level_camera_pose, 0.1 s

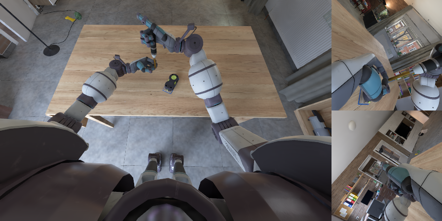R -121 349 454, -85 -4 -53, -53 0 85, 0, tips 85 117 98, 32 50 84, 7 49 80. L -64 563 504, 86 -3 -51, -50 -16 -85, 0, tips 24 -52 132, 28 -65 136, 9 -55 81. Base. Camera 1503, 0 93 36, 100 0 0
R470587364415496447447500585000t500500500i500500500m500500500 L484641376586497449450484415000t500500500i500500500m500500500 B500500500

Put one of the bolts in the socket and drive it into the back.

R470588364415496447447500585000t498501501i501501497m500502496 L484640376586498449450485415000t501498499i500504497m500500502
